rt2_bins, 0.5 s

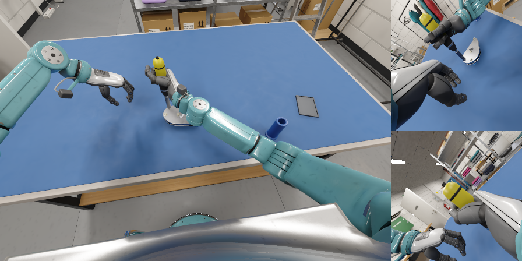R 603 103 952, 24 97 10, 97 -24 1, 0, tips 36 65 103, 20 36 70, 6 36 69. L 591 201 863, 0 -1 -100, -35 94 -1, 30, tips 15 -25 125, 21 -69 125, 4 -70 125. Base. Head -8 58. Camera 156 -10 1296, 52 -7 -85, -14 -99 0

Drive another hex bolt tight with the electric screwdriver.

0 128 128 127 128 128 128 255 128 128 128 128 128 128 128 128 128 128 128 128 128 128 128 176 128 128 128 128 128 128 128 128 128 128 128 128 128 128
